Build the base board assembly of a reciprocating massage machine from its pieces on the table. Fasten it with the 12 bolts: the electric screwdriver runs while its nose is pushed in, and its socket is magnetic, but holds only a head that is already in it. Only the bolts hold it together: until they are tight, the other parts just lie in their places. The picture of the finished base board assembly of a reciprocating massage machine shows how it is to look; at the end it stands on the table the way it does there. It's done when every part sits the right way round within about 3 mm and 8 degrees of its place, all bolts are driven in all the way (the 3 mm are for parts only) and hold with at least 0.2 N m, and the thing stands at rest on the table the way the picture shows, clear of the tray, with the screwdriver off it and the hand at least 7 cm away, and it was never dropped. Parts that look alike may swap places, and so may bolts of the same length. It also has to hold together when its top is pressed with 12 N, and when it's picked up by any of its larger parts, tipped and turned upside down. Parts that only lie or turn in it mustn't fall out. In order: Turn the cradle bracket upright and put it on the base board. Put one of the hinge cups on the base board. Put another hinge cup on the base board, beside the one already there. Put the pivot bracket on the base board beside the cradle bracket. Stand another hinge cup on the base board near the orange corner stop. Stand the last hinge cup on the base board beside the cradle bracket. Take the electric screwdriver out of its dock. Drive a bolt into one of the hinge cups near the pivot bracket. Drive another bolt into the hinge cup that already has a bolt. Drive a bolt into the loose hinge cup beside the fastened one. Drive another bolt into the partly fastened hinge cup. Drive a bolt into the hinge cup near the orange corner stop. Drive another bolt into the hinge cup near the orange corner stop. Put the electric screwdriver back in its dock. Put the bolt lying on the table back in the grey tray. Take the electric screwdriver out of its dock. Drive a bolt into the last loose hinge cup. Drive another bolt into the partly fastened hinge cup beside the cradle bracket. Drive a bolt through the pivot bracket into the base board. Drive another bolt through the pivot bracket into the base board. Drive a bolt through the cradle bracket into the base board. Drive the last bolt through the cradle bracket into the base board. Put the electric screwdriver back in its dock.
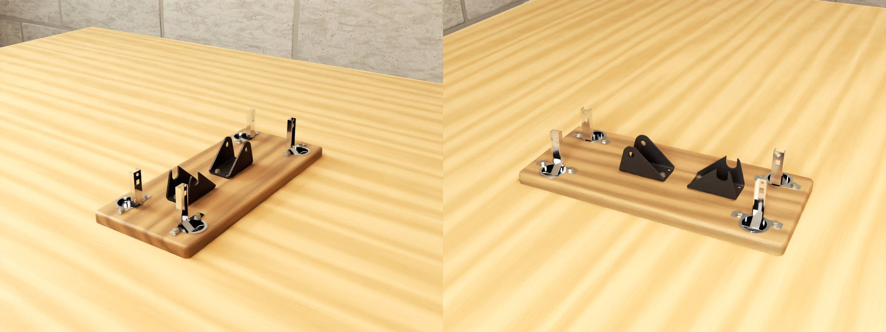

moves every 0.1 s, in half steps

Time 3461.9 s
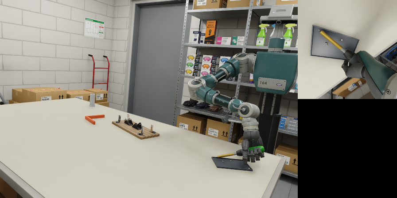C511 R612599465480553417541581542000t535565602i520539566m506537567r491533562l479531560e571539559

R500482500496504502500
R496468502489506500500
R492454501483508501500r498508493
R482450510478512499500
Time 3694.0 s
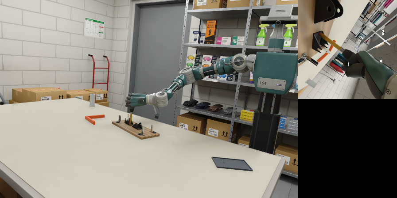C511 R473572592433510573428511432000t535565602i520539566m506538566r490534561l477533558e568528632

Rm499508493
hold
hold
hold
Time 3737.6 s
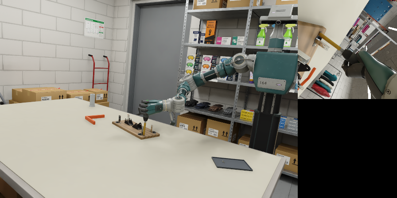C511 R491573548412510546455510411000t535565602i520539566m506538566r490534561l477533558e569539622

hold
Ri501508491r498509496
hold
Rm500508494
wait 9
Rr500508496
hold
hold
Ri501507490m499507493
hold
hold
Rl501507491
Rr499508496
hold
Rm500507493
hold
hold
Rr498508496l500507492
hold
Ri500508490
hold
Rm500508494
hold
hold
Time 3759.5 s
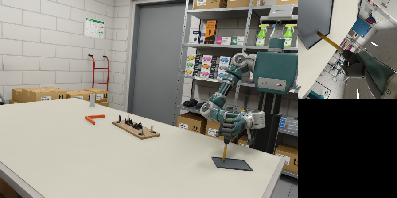C511 R577574488403511522479509403000t535565602i520539567m505538566r490535561l478534558e598573576

Rl501507492
hold
hold
hold
hold
Ri501507490r500508496
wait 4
Rl500506492
Rr499508495
hold
R504500500r498508496
R507500497501498502500
R514500492501494502500
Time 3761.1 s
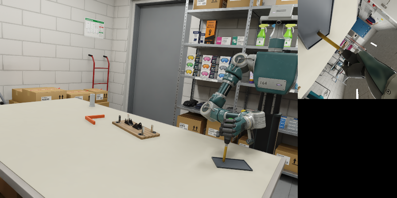C511 R578574488403511521480510402000t535565602i520539566m505538566r490534561l477533558e599573576

R521500487500490500500l500507492
R525502483500486500500
R527502482500484500500e493496499
R527500482500484500500
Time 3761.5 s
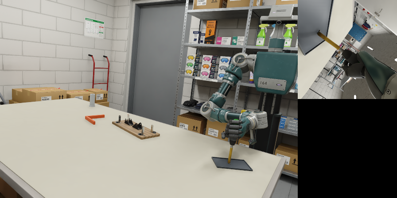C511 R583574484401511511490509401000t535565602i520539566m505538566r490534561l477533558e598572575

R527500482500486500500
R529500481500484500500
R529500481500484500500
R528500479501484502500
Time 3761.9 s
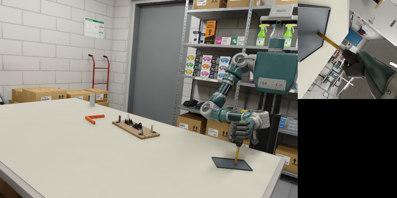C511 R588574479401511500502510400000t535565602i520539566m505538566r490534561l477533558e598572575

R528500479501484502500
R529500481500484500500
R529502481500484500500r500509496
R528500479498486501500l501507491
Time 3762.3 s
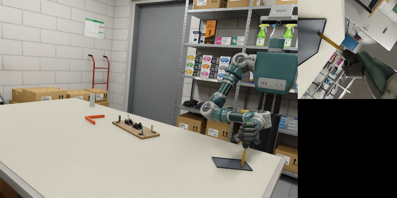C511 R594574474401511488513510401000t535565602i520539566m505538566r491535561l477533558e598572574

R528500479498486501500
R525502483501488502500
R521502487501492502500
R515502489
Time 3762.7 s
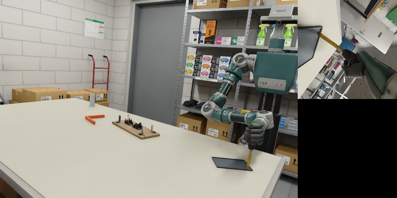C511 R599574471402511481520510403000t535565602i520539566m505538566r491535561l478533557e599572573

R511500491500498500500r498509496l500507492e498496490
R508500492
R505498496
R506496498
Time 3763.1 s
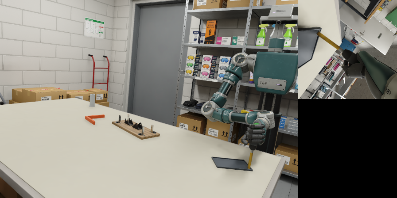C511 R599574469403511480521511403000t535565602i520539566m505538566r490534561l477533557e598571571

R506494498
R502490499496502500500
R498482505496506495500
R491478510496510491500
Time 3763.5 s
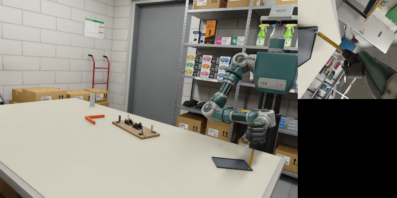C511 R599572470402513483519508402000t535565602i520539566m505538566r490535561l477533557e599572571

R483482516493520483500
R476490521492528475500
R472504527492530471500
R471516530493532468500
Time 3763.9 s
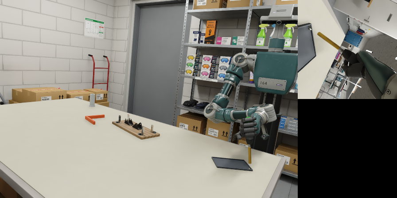C511 R593572476405531501500501400000t535565602i520539566m505538566r490535561l477533557e602573570

R473522529497534467500r499509496
R476526525498534464500
R478526525498534464500
R479528526500532463500
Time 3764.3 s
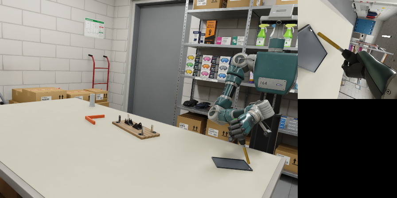C511 R587579482419555523474503403000t535565602i520539566m505538566r490535561l477533557e608576569

R480530526503530462500
R483532522505528461500e513500484
R486532519506528463500
R488530518506528463500
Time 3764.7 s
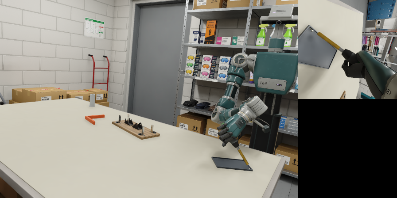C511 R584588488445573541457517411000t535565602i520539566m505538566r490535561l477533557e612576566

R491530519509526459500
R493530518511522459500
R494532516511520459500
R495532515511520460500
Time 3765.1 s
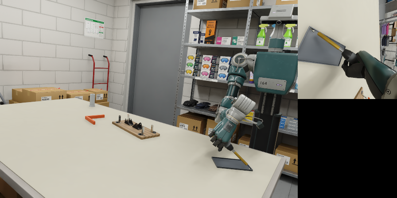C511 R583595492474581553451536420000t535565602i520539566m505538566r490535561l477533557e615575562

R497532512510518463500i500508491m500508494
R498530510508514468500
R501524506506508478500l501507493
R502516504503504488500
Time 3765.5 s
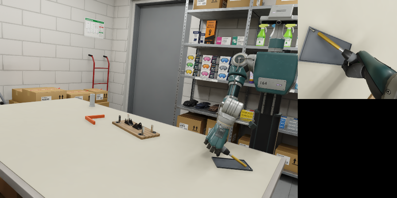C511 R583602494499580560454553429000t535565602i520539567m506538566r490535561l478533557e616574558

hold
R503500501
Rl500507492
Ri501507490
hold
Rm499507493
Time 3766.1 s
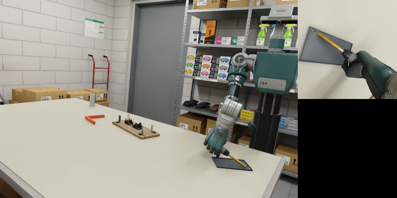C511 R583603495501580561454554429000t535565602i520539567m505538566r490535561l478534558e616574558

hold
hold
Rm500507493e488496503
R502496499e459490511
Re434484519
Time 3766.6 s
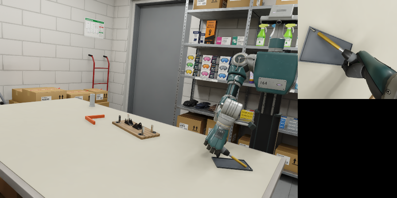C511 R583602494500579561454554429000t535565602i520539567m505538566r490535561l478534558e612573559

Re426478520
Re425472519
Re428466515
Re431460512
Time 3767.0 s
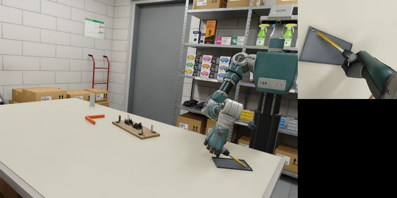C511 R583603494500579561454554429000t535565602i520539567m505538566r490535561l478534558e596567563

Re431456507
R502498499e434452504
Rl500506492e440448502
Re443444498
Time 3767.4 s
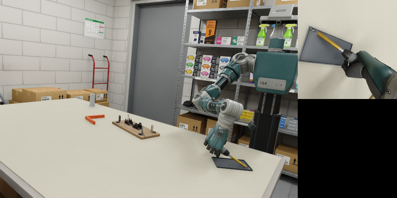C511 R583603494500579561454554429000t535565602i520539566m505538566r490535561l477534558e582557564

Re448440496
Re453438492
Re457434490
Re461434486
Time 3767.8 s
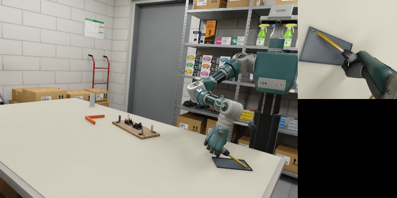C511 R583603494500579561454554429000t535565602i520539566m505538566r490535561l477533558e572544562

Ri501507490e467432484
Re479450487
hold
R503498501m500507493
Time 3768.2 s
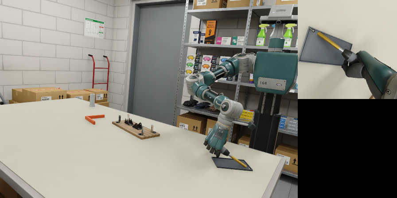C511 R583603494501580561454554429000t535565602i520539566m505538566r490535561l477533557e567533560

hold
Ri500507490
Rr499508495
hold
hold
Rl501507492
hold
hold
hold
hold
Rm500508494
hold
hold
Rr499509496
hold
Ri501507490
hold
hold
hold
hold
hold
Rl500507493
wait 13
Rr499509496
Ri500508491
hold
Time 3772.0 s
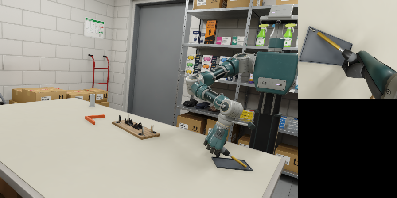C511 R583603494501580561455554429000t535565602i520539566m506538566r491535561l477534558e567534560

hold
hold
Rl500506492
hold
Ri501507490
hold
hold
Rm500507493
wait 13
Rr498508495
Rl501507492
hold
hold
hold
hold
hold
Rr499509496
hold
Rm499508494
hold
hold
Rr499509496
hold
hold
hold
Rm500507493
hold
hold
hold
Rl500507492
hold
hold
hold
Rr500509496
Rm500508494
hold
hold
hold
Rr498508496
hold
hold
hold
hold
Rm500507493
hold
hold
hold
Rl500507493
hold
hold
hold
hold
hold
hold
hold
hold
hold
hold
hold
Rl500506492
hold
hold
hold
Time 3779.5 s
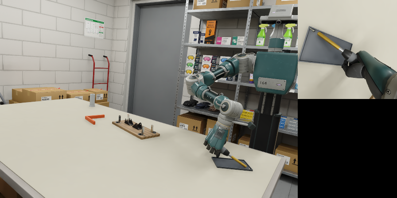C511 R583603494501580560455554429000t535565602i520539566m506538566r491535561l477533557e567534560

Rr500509496
hold
hold
hold
Rm500508494
hold
Rr498508496l501507492
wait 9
Rm500507493
hold
hold
hold
R504498498496500502500
R503502497491496504500
R505508496485494506500
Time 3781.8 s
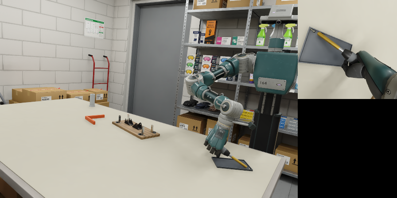C511 R583603494498582557455550426000t535565602i520539566m506538566r490535561l478533557e567534561

R505510496483492507500
R505506496483494507500
R507502495l500507493
R507500497
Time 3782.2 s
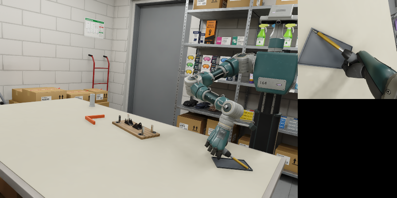C511 R584605493493586550456542421000t535565602i520539566m506538566r490535561l478534557e567535564

R508500499
R510500498
R510498498m499508494r500508495
R507500495494498502500
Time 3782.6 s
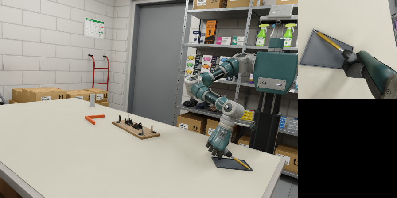C511 R585605492493587549456542421000t535565602i520539566m505538566r490535561l477534558e567535563

R503504492483492507500
R500504489473486514500i500508490e489500526
R499504487468484516500l500506492
R502502490475488513500
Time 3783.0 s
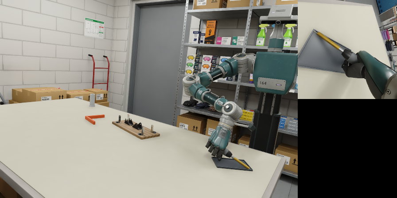C511 R583607490482594530461521410000t535565602i520539566m505538566r491535560l477534557e565536569

R506500499500500500500r499509496
R511496506522510491500
R514492507532514489500
R515490509534514488500m500507493
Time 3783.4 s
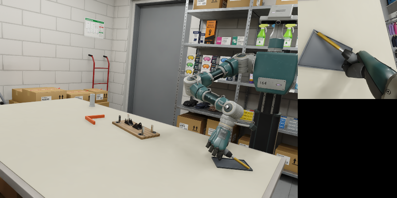C511 R585606492491589545457537418000t535565602i520539566m505538566r491535560l477533557e566536566

R515490509534516488500
R514490507536516487500r498509496
R513488505536516487500m501508493
R512490503527512491500i501508491e516492461
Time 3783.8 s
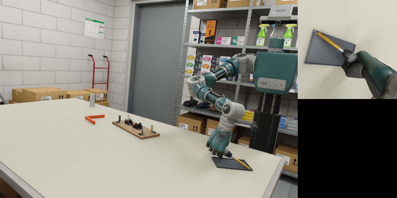C511 R587604494506576565454560435000t535565602i520539566m506538566r490535560l477533557e569535557

R506498498501500502500
R499504494479488511500m500508494l501507492
R499508492469484515500
R498508490468484516500
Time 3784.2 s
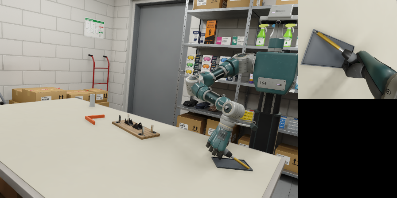C511 R585605493496585553456546423000t535565602i520539566m506538566r490535560l477534557e568534560

R500508489468484516500
R500506489468484516500
R497506488468484516500
R498504490471486514500
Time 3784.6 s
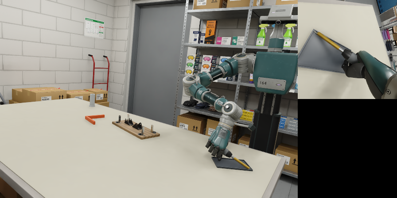C511 R583607490483593533461524411000t535565602i520539566m506538566r490535560l477534557e565536569

R500500496482492510500r499509496
R499496498
R497494499
R494492502
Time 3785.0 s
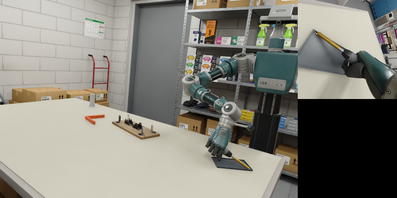C511 R582606489479594525463516408000t535565602i520539566m506538566r490535560l478534557e564536571

R490490507
R490490507i501507490
R495492504
hold
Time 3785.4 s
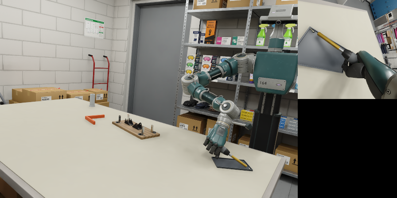C511 R580605490478594525463516408000t535565602i520539566m506538566r490535560l478534557e563535573

Rm499507493
hold
hold
hold
hold
hold
hold
hold
hold
Rm500508494
hold
hold
Rr500509496
hold
hold
hold
hold
Rr498509496
hold
hold
hold
Rl500507493
hold
Rm500507493
hold
hold
hold
hold
hold
hold
hold
hold
Rl500506492
hold
hold
hold
hold
hold
hold
Rm500508494
hold
hold
Rl501507492
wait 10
Rl500507493
hold
hold
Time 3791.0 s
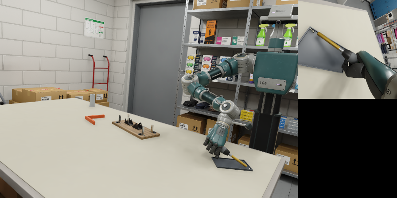C511 R580605490478594525463516408000t535565602i520539566m506538566r490535560l477534557e563535573

hold
hold
Ri500508491
hold
hold
hold
hold
Ri501507490
hold
hold
Rm500507493
hold
hold
Rl501506492
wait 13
Rl500507493
hold
hold
hold
hold
R502492499499498503500
R502482499498498505500e494488496
R503468497495494513500
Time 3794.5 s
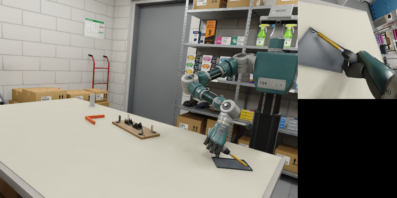C511 R580604490476594525464515408000t535565602i520539566m506538566r490535560l477534557e563534573

R505456491493490525500l500506492
R508450488491486534500
R511452485489484540500
R512454482488480542500m499508494
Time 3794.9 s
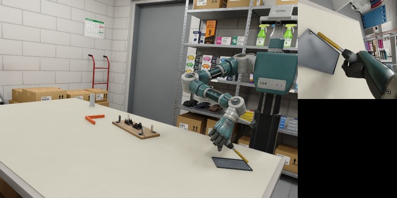C511 R580593487453587515471500404000t535565602i520539566m506538566r490535560l477533557e563532570

R516454480490476543500
R522456480492474543500e505486472
R524456479492474543500
R526458478494472542500
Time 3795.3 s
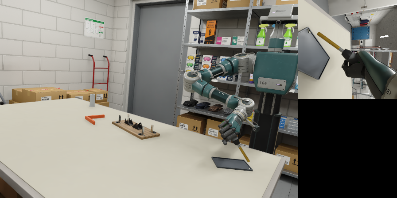C511 R583583481426567497492487401000t535565602i520539566m505538566r490535560l477534557e564530564

R527458478496472541500r500509496l501507492
R531460476499470538500
R533462475500468537500
R537466474503466538500m500508493e503472471
